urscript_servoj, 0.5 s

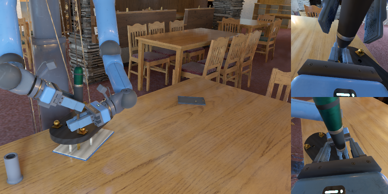R joints 12 9 97 61 -100 100, 514 -109 213, 14 84 -52, 99 -14 5, 62. L joints -17 21 56 80 -72 77, 520 -134 139, -1 -97 -22, -100 2 -4, 14. Torso joints 724. Base. Camera 1291 -403 573, -74 55 -38, 58 81 3
servoj([0.2011, 0.1619, 1.6891, 1.0562, -1.7402, 1.7369]) # right
rq_move(87) # right
servoj([-0.2937, 0.3601, 0.9694, 1.3973, -1.2494, 1.3456]) # left
rq_move(218) # left
set_torso([0.724])
set_base([0.000, 0.000, 0.0000])

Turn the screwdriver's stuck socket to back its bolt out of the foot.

servoj([0.2007, 0.1604, 1.6917, 1.0559, -1.7400, 1.7374]) # right
servoj([-0.3267, 0.2295, 1.1626, 1.4016, -1.0361, 1.4570]) # left
rq_move(255) # left
set_base([0.000, 0.000, 0.0002])
